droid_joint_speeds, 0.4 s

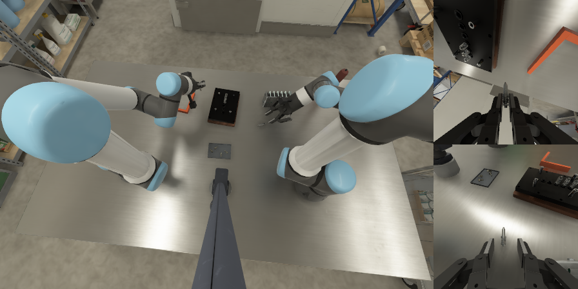R joints -15 2 138 109 56 44, 372 -223 65, -26 66 -70, 93 37 0, 40. L joints 18 -1 145 185 91 29, 450 156 149, 61 -18 -77, -9 95 -30, 11. Camera -104 6 838, 36 4 -93, 10 -100 0

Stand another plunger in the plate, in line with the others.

[0.00, 0.00, 0.00, 0.00, 0.00, 0.00, 0.53, 0.58, 0.35, -0.14, 0.39, 0.25, -0.56, 1.00]
